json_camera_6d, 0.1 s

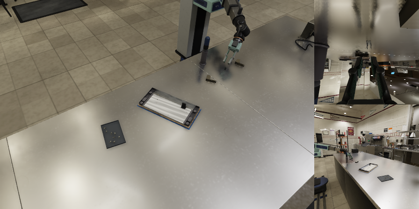R 462 -288 1367, -46 89 1, 84 43 -33, 22. Base. Camera 1647, -1 -67 -74
{"arm": {"position": [0.462, -0.288, 1.367], "rotation": [0.301, 0.146, 0.943, 0.836, 0.435, -0.334], "gripper": 0.022}, "base": [0.000, 0.000, 0.000]}

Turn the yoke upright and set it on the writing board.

{"arm": {"position": [0.462, -0.286, 1.366], "rotation": [0.427, -0.192, 0.884, 0.838, 0.450, -0.308], "gripper": 0.027}, "base": [0.000, 0.000, 0.000]}
